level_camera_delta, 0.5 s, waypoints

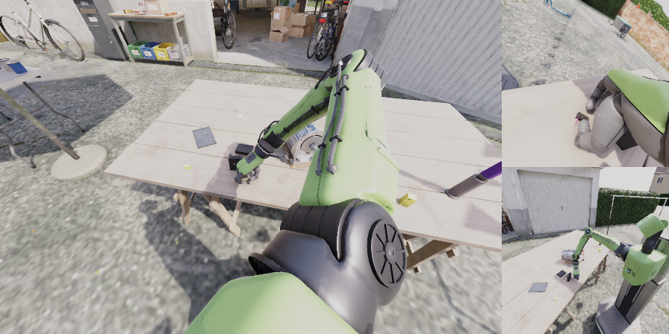R -16 572 401, -7 100 -6, -91 -9 -41, 10, tips 17 29 107, 17 65 108, 7 43 74, -10 40 66. Base. Head -48 50. Camera 575, 0 77 64, 100 0 0

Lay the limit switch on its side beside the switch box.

R501389501482492505499t501500500i500500500m500500500r500500500 B500500500 E500500
